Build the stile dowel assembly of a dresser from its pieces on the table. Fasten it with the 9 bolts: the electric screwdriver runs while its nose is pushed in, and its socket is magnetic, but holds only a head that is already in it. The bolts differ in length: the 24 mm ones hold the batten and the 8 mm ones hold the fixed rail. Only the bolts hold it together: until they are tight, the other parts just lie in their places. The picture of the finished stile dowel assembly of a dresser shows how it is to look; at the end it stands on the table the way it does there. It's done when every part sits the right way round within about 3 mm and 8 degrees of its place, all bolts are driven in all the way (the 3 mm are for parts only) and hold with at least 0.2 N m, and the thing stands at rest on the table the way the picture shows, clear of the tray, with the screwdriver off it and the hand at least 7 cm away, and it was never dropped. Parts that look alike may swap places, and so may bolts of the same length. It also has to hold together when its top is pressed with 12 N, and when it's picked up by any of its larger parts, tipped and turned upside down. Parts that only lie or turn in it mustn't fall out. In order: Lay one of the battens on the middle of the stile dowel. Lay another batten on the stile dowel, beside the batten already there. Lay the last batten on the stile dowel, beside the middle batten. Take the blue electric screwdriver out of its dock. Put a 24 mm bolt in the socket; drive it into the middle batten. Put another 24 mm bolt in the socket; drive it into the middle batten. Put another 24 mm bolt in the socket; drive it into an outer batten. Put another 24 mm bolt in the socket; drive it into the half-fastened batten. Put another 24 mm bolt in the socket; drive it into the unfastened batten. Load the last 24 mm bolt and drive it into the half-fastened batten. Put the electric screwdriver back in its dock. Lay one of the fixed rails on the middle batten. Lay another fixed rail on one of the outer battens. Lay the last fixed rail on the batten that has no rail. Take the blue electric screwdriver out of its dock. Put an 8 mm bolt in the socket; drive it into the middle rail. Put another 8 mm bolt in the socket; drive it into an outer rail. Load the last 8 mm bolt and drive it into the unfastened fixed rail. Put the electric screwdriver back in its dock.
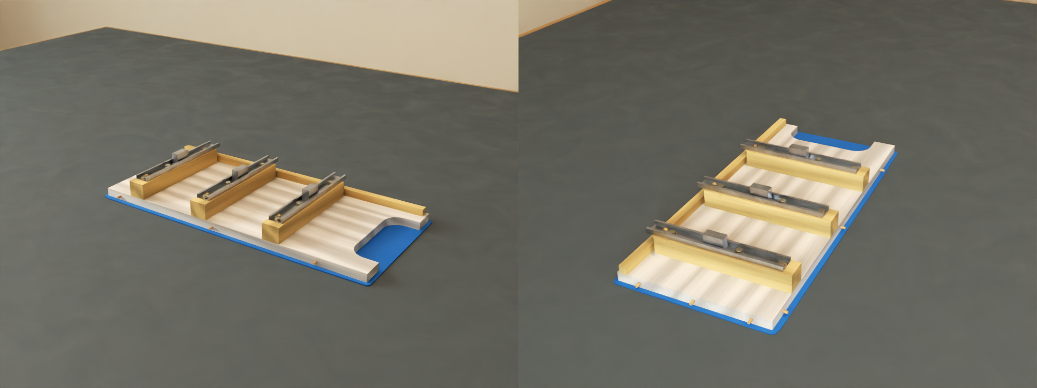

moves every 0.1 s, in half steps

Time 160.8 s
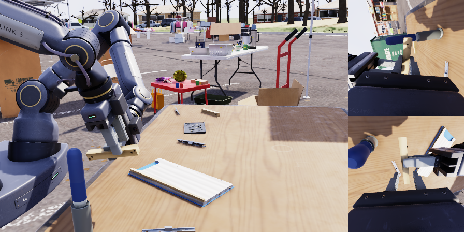C516 R464567424522594525519471594039e380480398 L458573427481530406523594525018e446505537

R472446469489502509500 L512510514507506484500
R460440458483502517500 L522518526513512471500
R452438452477502522500 L531526540518516456500
R448444450474502525500 L538530549523522447500
R453452456475504523500 L545534554526528444500
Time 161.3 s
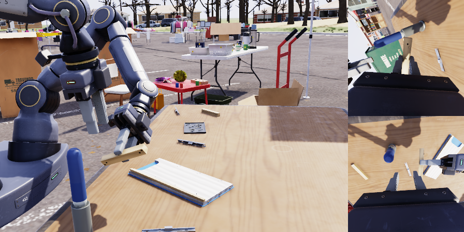C516 R454553414509599510523489597039e373478398 L464579434482547413553579532018e442501536

R465464467481502518500 L547534557529534444500
R479478481489502512500 L547534557529536444500
R489490491494500505500 L547532557530540446500
L546532558530542452500
L546534558530544454500
